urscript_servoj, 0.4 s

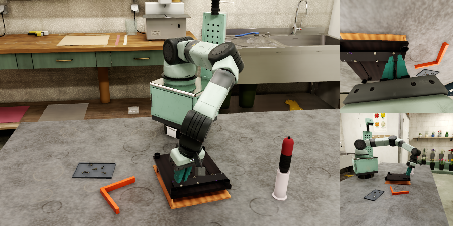R joints -68 80 -60 65 50 77 126, 438 314 101, -10 -31 -94, 93 -36 2, 11. Camera 1141 840 712, -71 -58 -40, -63 78 0
servoj([-1.1915, 1.4040, -1.0448, 1.1407, 0.8733, 1.3466, 2.2046])
rq_move(225)

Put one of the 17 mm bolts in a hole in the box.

servoj([-1.2221, 1.3459, -1.0019, 1.3528, 0.7690, 1.1573, 1.6089])
rq_move(160)
